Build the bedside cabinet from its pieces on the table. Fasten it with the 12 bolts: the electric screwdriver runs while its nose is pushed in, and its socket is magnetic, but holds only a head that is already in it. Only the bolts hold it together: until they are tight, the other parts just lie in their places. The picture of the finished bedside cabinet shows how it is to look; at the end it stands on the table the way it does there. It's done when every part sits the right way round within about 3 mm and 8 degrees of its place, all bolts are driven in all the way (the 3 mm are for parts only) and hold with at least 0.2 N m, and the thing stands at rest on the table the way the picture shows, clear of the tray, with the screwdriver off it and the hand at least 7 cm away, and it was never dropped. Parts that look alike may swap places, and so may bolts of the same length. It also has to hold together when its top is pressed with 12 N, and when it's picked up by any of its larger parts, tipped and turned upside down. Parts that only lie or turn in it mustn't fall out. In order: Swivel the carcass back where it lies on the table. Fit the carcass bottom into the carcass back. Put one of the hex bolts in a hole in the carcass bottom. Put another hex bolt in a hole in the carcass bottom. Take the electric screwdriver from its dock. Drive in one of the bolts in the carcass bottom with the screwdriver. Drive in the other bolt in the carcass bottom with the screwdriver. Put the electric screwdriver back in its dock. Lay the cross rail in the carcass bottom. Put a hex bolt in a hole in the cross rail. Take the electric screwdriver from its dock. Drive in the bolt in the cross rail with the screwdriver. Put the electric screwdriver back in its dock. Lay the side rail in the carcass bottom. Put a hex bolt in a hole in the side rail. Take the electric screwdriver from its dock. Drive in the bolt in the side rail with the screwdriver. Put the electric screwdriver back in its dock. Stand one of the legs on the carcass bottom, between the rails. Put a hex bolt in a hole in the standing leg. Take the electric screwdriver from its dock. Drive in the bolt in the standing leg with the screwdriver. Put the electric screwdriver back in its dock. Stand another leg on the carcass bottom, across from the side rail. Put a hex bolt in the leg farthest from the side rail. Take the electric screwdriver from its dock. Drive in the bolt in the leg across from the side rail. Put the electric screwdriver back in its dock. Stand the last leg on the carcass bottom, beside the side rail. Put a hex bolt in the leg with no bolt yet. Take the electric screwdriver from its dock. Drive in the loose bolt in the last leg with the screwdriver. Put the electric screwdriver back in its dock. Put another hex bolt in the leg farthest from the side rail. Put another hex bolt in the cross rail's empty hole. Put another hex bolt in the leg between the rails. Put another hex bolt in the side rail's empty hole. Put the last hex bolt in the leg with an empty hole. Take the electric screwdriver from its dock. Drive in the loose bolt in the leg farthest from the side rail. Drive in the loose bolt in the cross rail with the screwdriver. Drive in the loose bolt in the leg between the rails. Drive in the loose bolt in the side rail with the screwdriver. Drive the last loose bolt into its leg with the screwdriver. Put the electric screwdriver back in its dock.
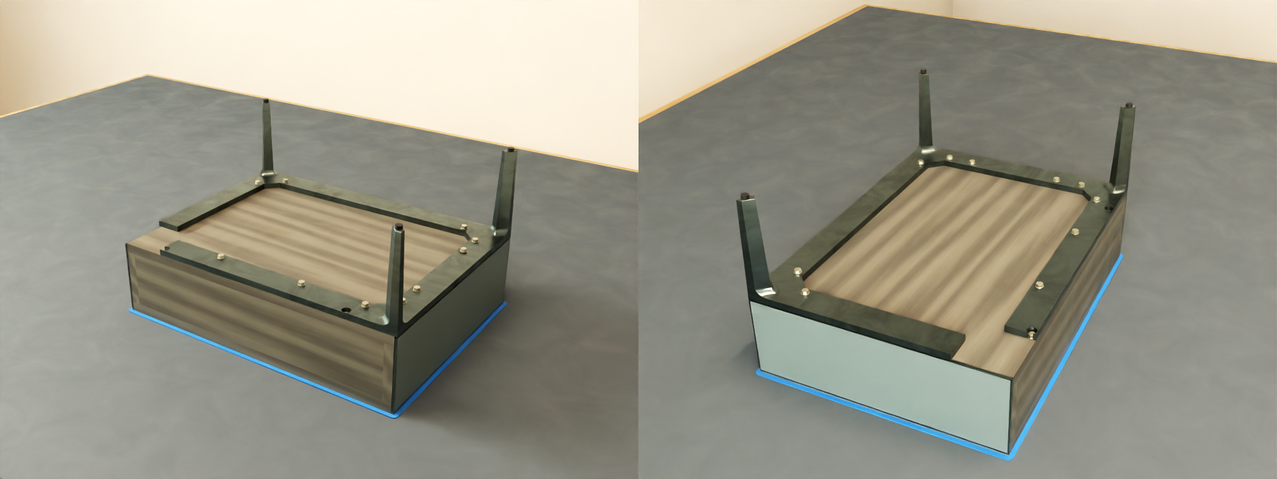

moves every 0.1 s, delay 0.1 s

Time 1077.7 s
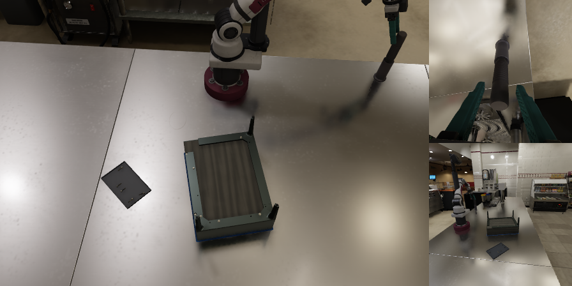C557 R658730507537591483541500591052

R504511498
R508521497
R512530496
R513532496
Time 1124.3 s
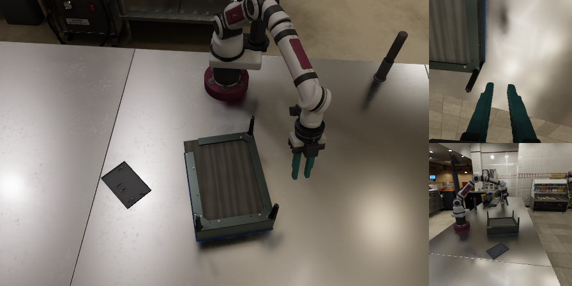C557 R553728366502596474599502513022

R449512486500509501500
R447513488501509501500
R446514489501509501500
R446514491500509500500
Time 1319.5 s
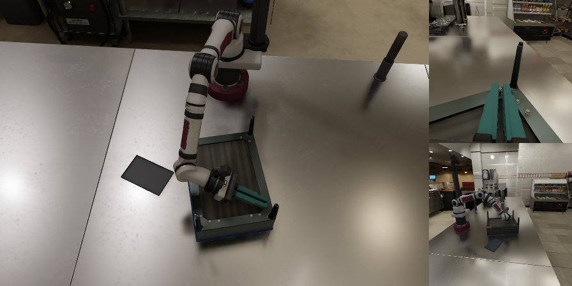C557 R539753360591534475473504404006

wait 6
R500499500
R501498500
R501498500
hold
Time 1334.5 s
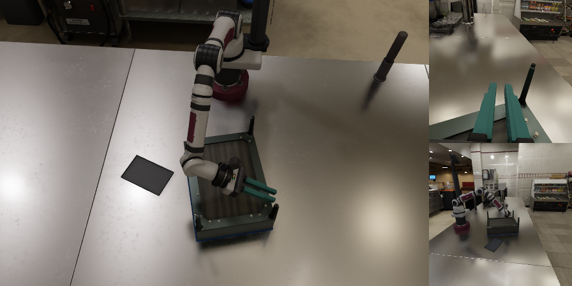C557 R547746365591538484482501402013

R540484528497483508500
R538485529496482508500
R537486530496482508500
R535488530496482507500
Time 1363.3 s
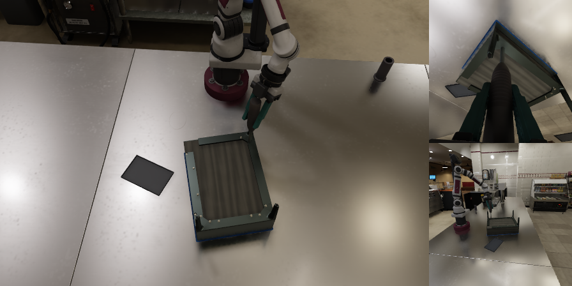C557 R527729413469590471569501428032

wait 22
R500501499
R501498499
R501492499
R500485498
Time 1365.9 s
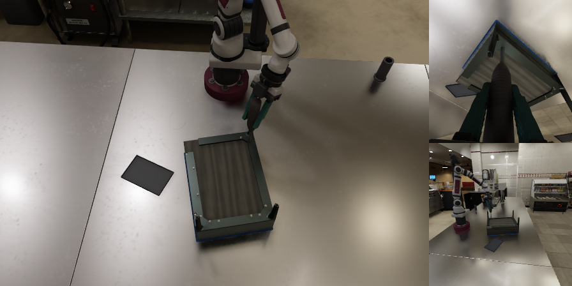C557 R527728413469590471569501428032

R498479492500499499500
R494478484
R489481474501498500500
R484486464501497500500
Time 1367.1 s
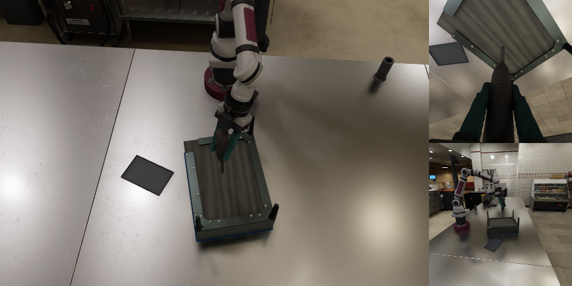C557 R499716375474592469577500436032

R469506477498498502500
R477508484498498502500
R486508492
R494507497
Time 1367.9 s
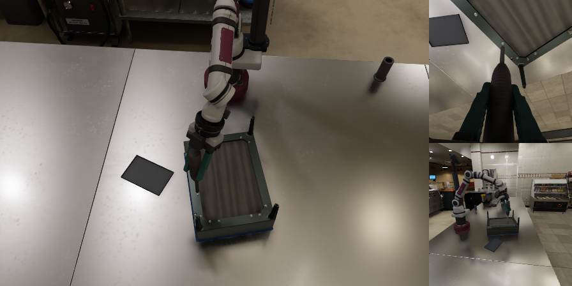C557 R487720365473590466579500438032

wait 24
R500502501
R501506501
R501508501
R500509500
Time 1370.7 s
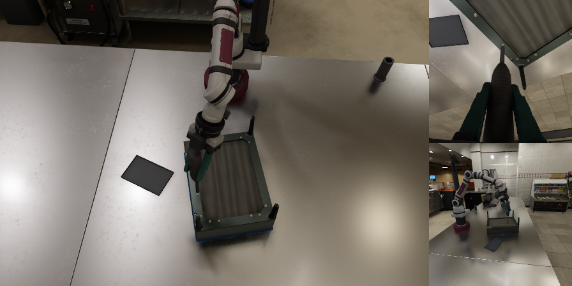C557 R487722366473590466579500438032

R500508500
R500506500
R500503500
R500502500
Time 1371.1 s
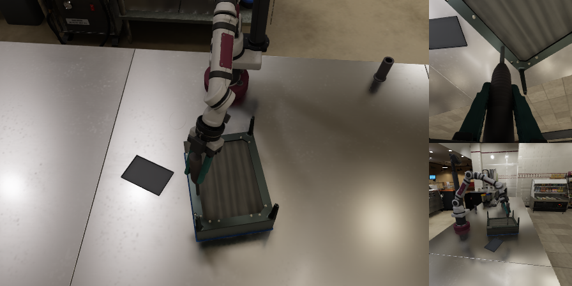C557 R487726366473590466579501438032

R500503500
R501502500
R501503501
R500504501
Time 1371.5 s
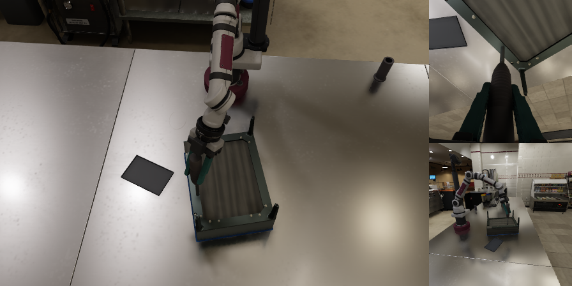C557 R487726366473590466579501438032

hold
R500503500
R501504500
hold
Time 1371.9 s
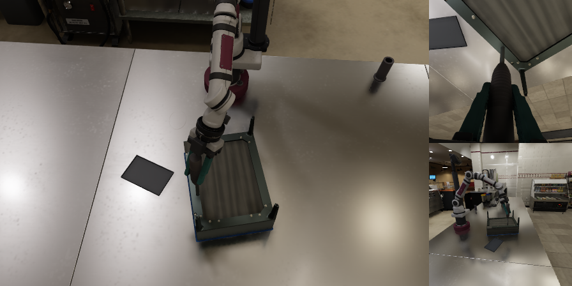C557 R487727366473590466579501438032

hold
R500504500
hold
hold
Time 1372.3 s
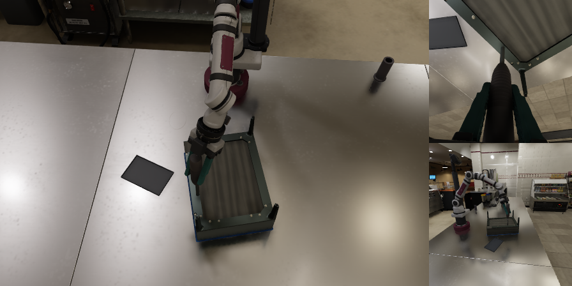C557 R487727366473590466579501439032

R500504501
hold
R500504500
R501504500
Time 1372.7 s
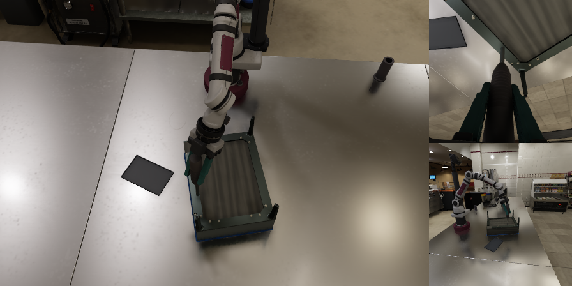C557 R487727366473590466579501439032

R501505500
hold
hold
hold
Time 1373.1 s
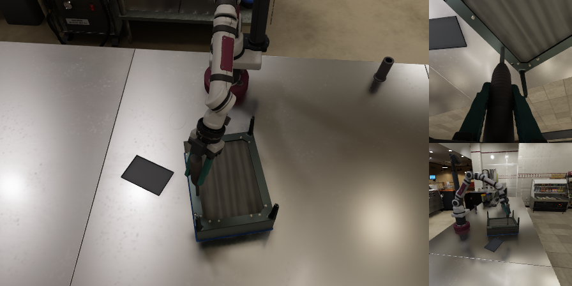C557 R487727366473590466579501439032

R500505501
hold
hold
hold
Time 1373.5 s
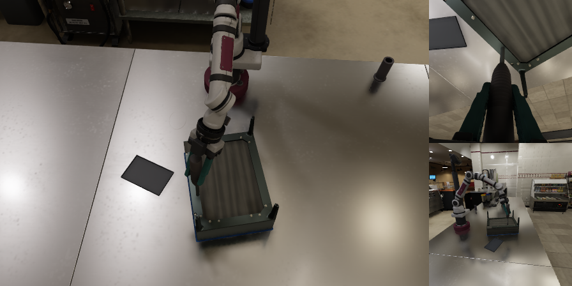C557 R487728366473590466579501439032

hold
R500505500
hold
hold
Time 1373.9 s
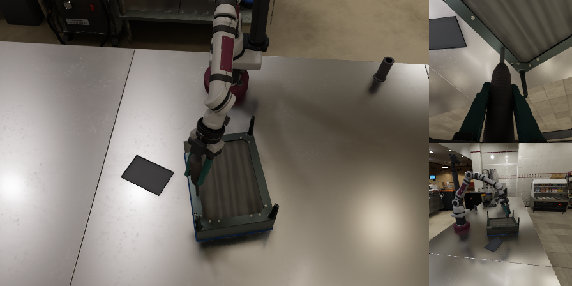C557 R487728366473590466579501439032

hold
hold
hold
R501505500
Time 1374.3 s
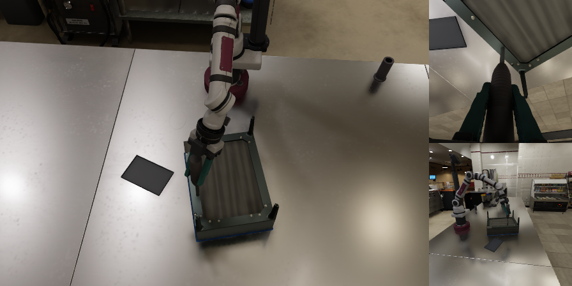C557 R487728366473590466579501439032

hold
hold
R500505501
hold
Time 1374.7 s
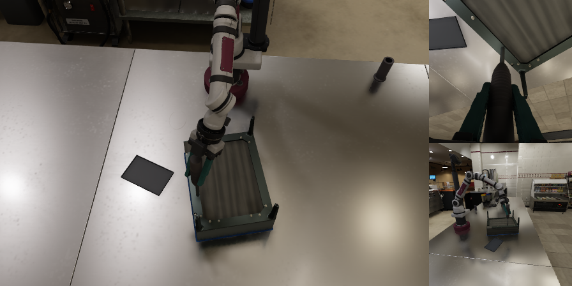C557 R487728366472590466579501439032

hold
hold
hold
hold
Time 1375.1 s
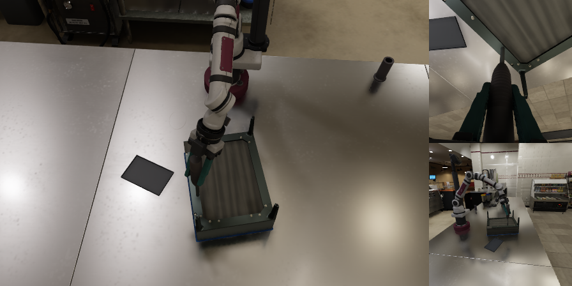C557 R487728366473590466579501439032

R500505500
hold
hold
hold
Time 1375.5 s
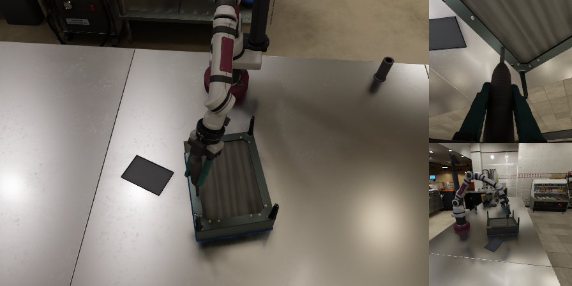C557 R487728366473590466579501439032

hold
R501505500
hold
hold
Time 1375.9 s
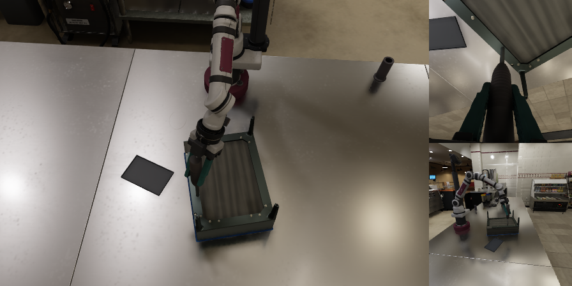C557 R487728365473590466579501439032

R500505501
hold
hold
hold
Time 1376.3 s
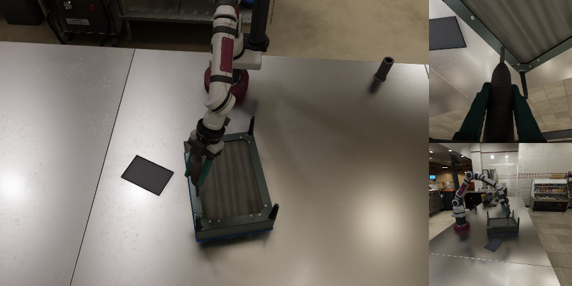C557 R487728366473590466579501439032

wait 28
R501504500
R500501500
R500497500
R501491500
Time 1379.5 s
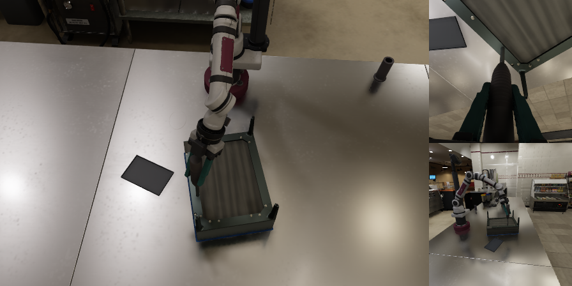C557 R487728366473590466579501439032

R502486498
R503479492500499500500
R504478485500497501500
R508480476500495500500
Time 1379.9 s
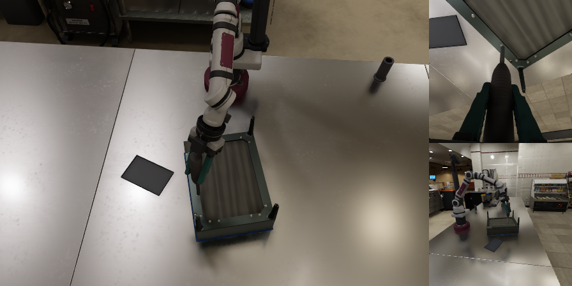C557 R487723364473590467579501439032

R511485469499494500500
R514492465499494500500
R515499467499494500500
R513503475499495499500
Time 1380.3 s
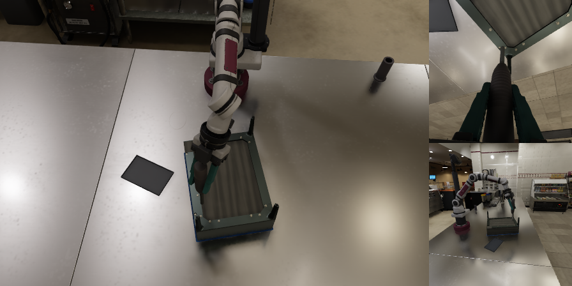C557 R493717351476591465584501446032

R510505483499496499500
R506506491
R503506497
R501504500
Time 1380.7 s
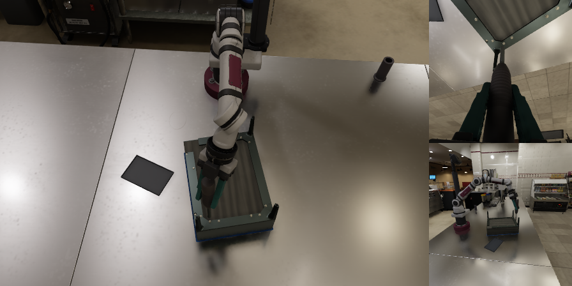C557 R496719345478591464586500449032

R500501500
hold
hold
hold
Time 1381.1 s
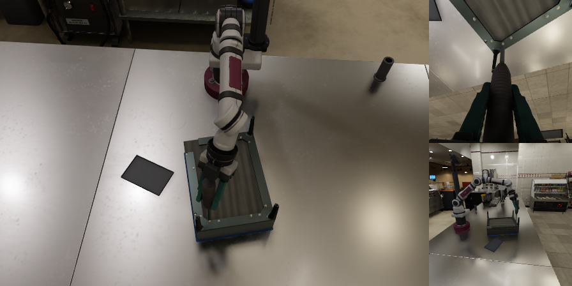C557 R496720345478591464586500449032

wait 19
R500503500
R500508501
R500510501
R500510500
R500508500
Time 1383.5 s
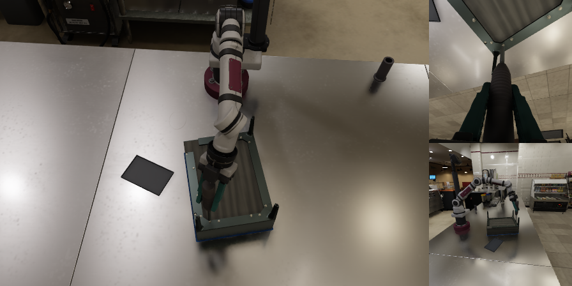C557 R496723345478591463586500450032

R500505500
R500503501
R500503501
R500504501
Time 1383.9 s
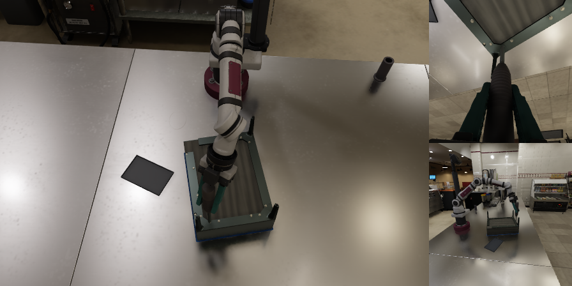C557 R496725345478590463586500450032

R500504500
R500504500
hold
R500504501
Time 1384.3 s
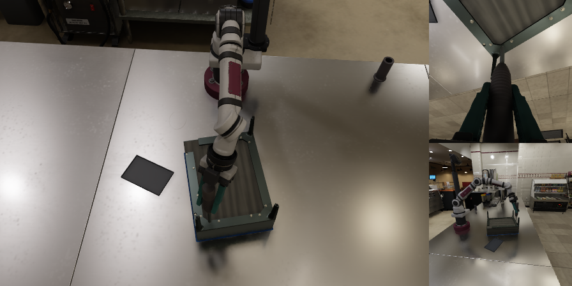C557 R496726345479591463586500450032

R500504501
hold
R500504501
hold
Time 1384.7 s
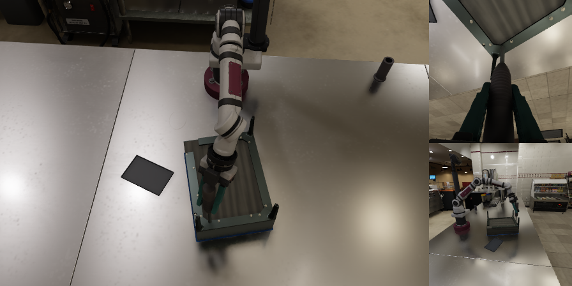C557 R496726345479590463586500450032

R499504501
R499505501
hold
hold
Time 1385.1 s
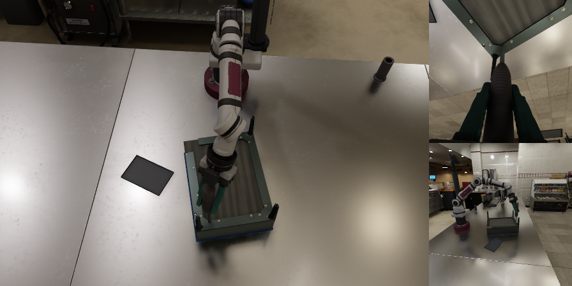C557 R496727345479590463586499450032

R500504500
R500505500
hold
hold
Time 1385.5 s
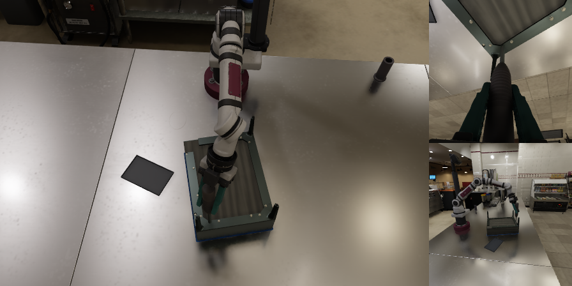C557 R496727344479590463586500450032

hold
R500504501
R500505501
hold
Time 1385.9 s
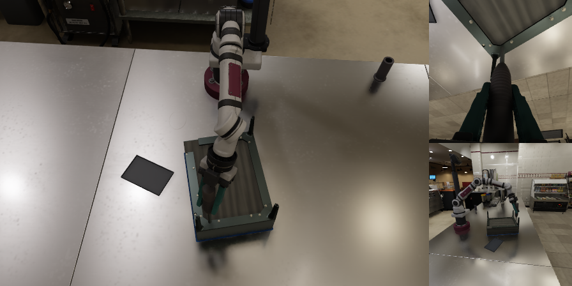C557 R496727345478590463586500450032

hold
hold
hold
R499505501
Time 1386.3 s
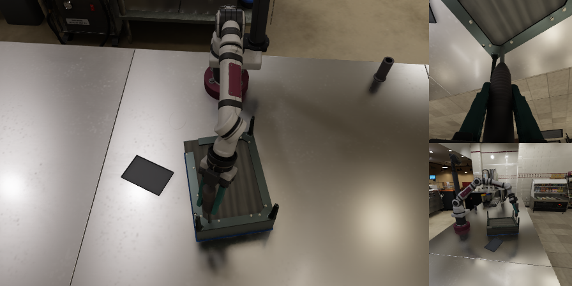C557 R496727345478590463586500450032

hold
R500505501
hold
hold
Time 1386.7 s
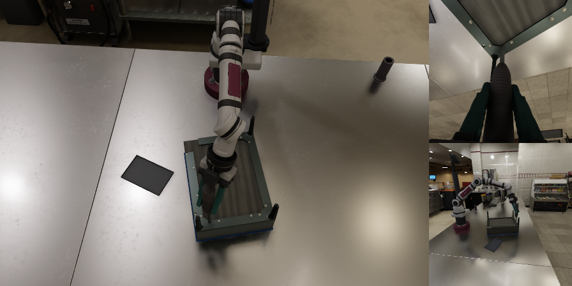C557 R496728345479590463586500450032

hold
R499505501
hold
R500505501
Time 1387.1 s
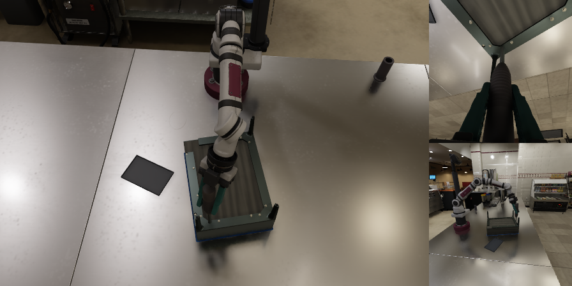C557 R496728345479590463586499450032

hold
R500505501
hold
hold
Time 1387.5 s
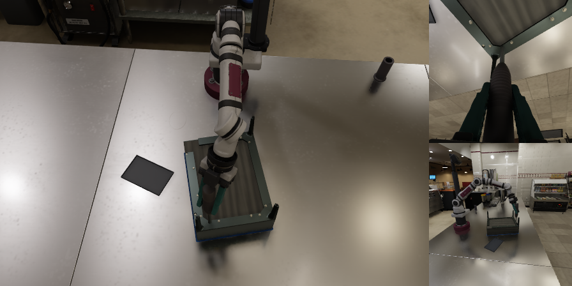C557 R496728345478590463586500450032

R500505500
hold
R500505501
R499505501
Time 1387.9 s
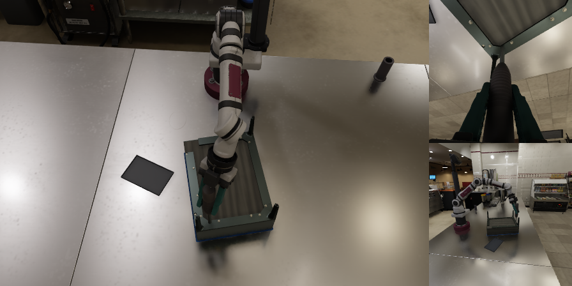C557 R496728344478590463586500450032

hold
hold
R500505501
hold
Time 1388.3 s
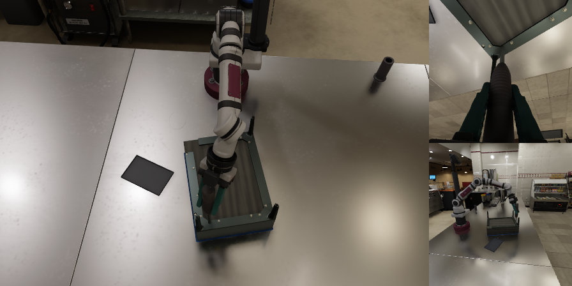C557 R496728345479590463586500450032

hold
hold
hold
R500505501
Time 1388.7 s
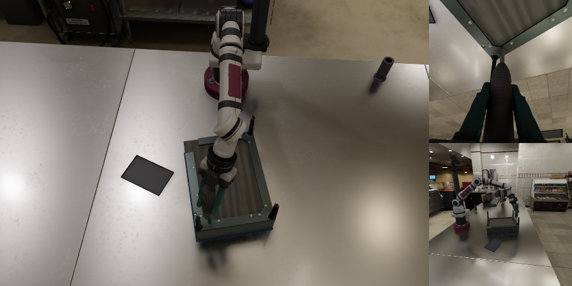C557 R496728345479590463586500450032

hold
hold
hold
R499505501501500500500
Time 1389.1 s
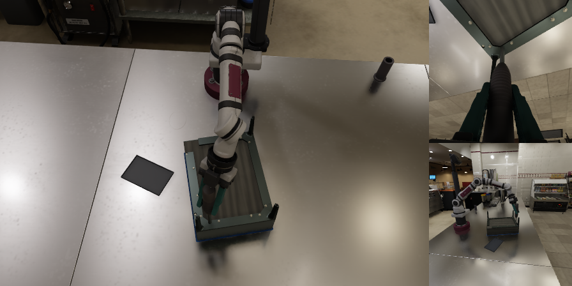C557 R496728345479590463587500450032

R499505501
hold
hold
hold
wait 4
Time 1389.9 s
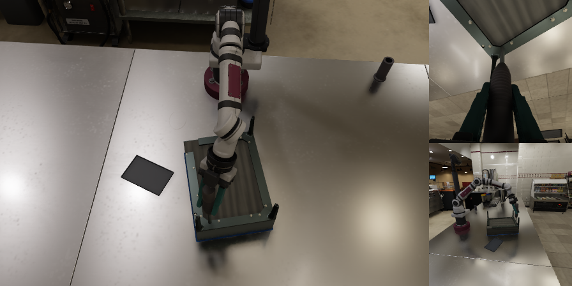C557 R496728345479590462587499450032

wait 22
R499502501
R499499501
R500493501
R501488501
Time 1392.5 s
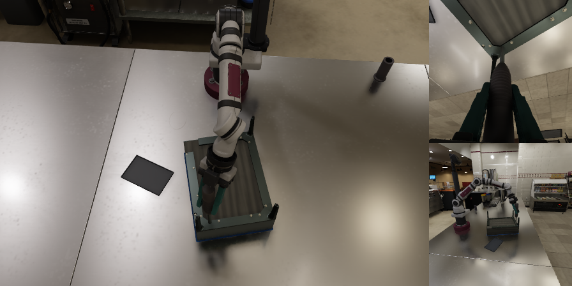C557 R496727345479590463587499450032

R506481501500498500500
R513479501500496500500
R522481502500494500500
R530485502500492500500
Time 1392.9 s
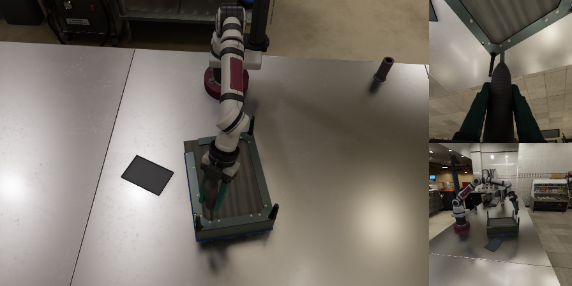C557 R500721345480590462588500453032

R538489504500490500500
R542492506500489500500
R540496507500489500500
R535500506500490500500
